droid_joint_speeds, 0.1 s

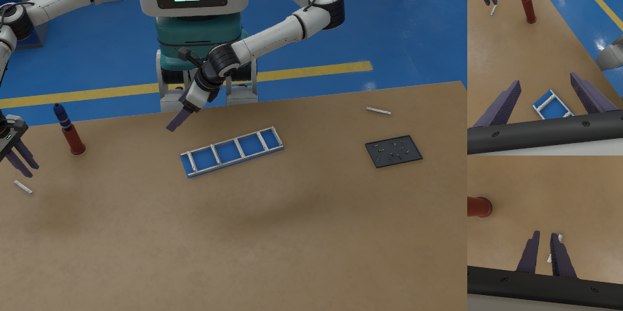R joints 84 62 -92 61 -82 81 -70, 517 -495 835, 3 13 -99, 93 -37 -2, 21. L joints 102 26 -101 91 -53 59 -50, 442 -45 971, -15 -55 -82, -97 26 0, 96. Torso joints 326. Base. Camera 1350 150 1920, -62 -3 -78, 1 100 -5

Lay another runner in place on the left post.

[-0.21, -0.36, -0.23, -0.78, -0.02, -0.22, 0.24, 0.84, -0.05, 0.00, -0.03, 0.03, -0.05, -0.06, 0.00, 0.25, 0.035, 0.000, 0.000, 0.00]
